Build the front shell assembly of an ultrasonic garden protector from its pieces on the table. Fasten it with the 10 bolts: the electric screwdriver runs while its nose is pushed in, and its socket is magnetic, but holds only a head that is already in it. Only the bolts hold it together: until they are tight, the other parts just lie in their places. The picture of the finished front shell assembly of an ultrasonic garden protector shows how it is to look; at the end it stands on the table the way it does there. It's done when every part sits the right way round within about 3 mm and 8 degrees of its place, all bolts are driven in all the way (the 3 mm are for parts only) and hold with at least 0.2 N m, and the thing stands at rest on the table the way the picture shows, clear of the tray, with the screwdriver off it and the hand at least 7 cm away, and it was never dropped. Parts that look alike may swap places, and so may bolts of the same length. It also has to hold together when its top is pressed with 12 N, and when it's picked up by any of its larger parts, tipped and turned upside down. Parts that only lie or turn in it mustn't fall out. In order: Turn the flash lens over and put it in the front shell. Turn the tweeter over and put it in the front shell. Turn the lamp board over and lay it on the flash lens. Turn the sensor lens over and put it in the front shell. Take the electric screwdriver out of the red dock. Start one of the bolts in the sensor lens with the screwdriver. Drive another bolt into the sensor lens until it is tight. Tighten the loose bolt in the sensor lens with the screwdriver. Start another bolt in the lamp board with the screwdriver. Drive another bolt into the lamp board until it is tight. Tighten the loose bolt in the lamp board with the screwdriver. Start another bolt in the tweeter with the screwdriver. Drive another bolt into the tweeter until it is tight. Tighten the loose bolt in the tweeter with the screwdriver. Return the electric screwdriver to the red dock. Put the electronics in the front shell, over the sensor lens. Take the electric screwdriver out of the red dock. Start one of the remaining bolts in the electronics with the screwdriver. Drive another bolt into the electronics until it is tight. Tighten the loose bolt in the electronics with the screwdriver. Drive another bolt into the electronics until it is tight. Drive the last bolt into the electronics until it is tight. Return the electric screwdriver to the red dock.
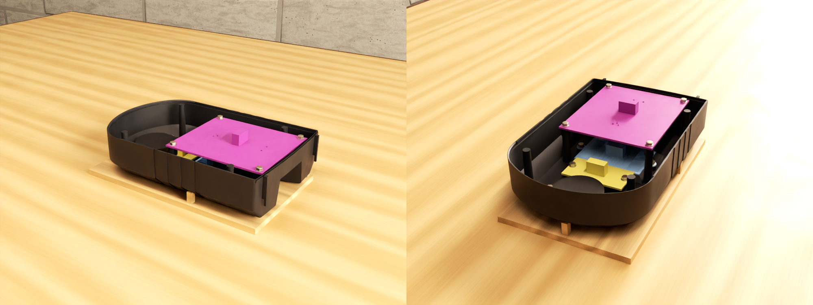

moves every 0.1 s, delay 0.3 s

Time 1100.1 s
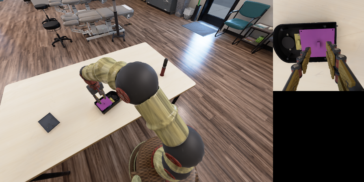C554 R428669349499600501429500430038e498549287

R530489521502493491500
R536487526502491489509
R540485530501490487500
R542486532501490486503
R543486533501490485500
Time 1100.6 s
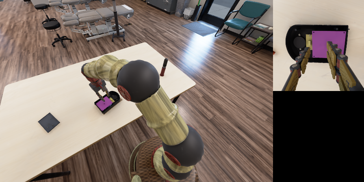C554 R436667355507600503434506425045e499549289

R544487533501490485500
R544486533501491485503
R544487533501491485506
R544488533500490484500
R545489533499490484503
